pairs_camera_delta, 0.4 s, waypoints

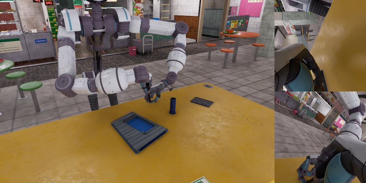R 69 -19 1293, 16 72 68, 30 -69 66, 24, tips 20 30 153, 34 73 154, 8 77 154. L 97 81 1383, -26 83 -49, 94 11 -31, 0, tips 24 -50 133, 28 -66 136, 9 -55 81. Base. Camera 1458, -3 -91 -42

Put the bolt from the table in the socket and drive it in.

R: position x=+1 y=+0 z=+0 rotation rx=-0.1 ry=+0.0 rz=+0.0 grip=-15 thumb thumb_x=+3 thumb_y=+29 thumb_z=-8 index index_x=-3 index_y=-16 index_z=-7 middle middle_x=-1 middle_y=-19 middle_z=-10 | L: position x=+0 y=+0 z=+0 thumb thumb_x=+0 thumb_y=-4 thumb_z=-2 index index_x=+0 index_y=+2 index_z=-1 middle middle_x=+0 middle_y=+0 middle_z=+0 | base forward=+0 left=+0 turn_left=+0.0
